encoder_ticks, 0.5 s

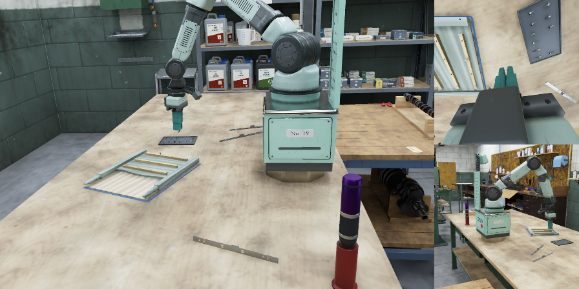R joints 32 46 15 113 -30 20 16, 426 -187 860, 6 -2 -100, -17 -98 1, 6. Camera 81 1213 1284, 13 -93 -33, -99 -12 -5
2412,2576,2215,3334,1703,2280,2233,6

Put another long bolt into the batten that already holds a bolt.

2335,2651,2306,3223,1624,2550,2039,4
